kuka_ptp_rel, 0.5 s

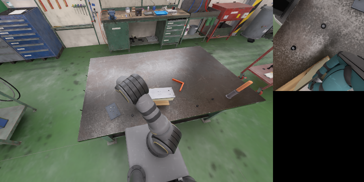R joints -41 38 -17 107 -21 56 -44, 387 36 903, -9 -94 -34, 3 34 -94, 0, tips 13 31 104, 14 47 104, 6 38 53. Torso joints 588. Base. Camera 11 145 1551, 58 -12 -80, -20 -98 0

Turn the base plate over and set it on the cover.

PTP_REL {A1 -0.10, A2 -1.36, A3 -0.05, A4 0.13, A5 -0.12, A6 1.14, A7 -0.37}
SET_index({index_x 0.1, index_y -1.7, index_z -0.7})
